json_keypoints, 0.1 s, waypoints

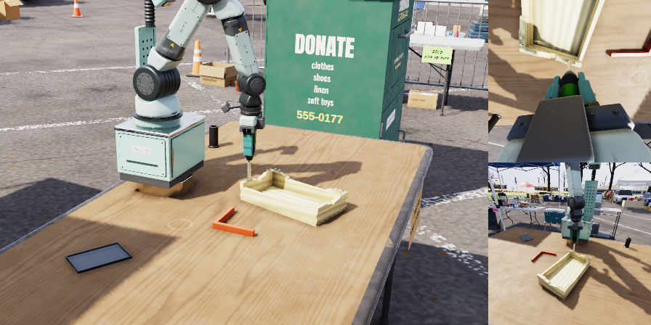R 301 41 167, 0 0 -100, 16 -99 0, 33. Camera 987 -1631 770, -37 87 -34, 92 39 2
{"arm": {"points": [301.7, 41.4, 286.5, 296.9, 67.2, 166.4, 305.3, 14.8, 166.6]}}

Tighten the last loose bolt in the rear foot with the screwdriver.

{"arm": {"points": [301.3, 41.4, 281.2, 299.4, 51.0, 161.1, 302.7, 31.1, 161.2]}}
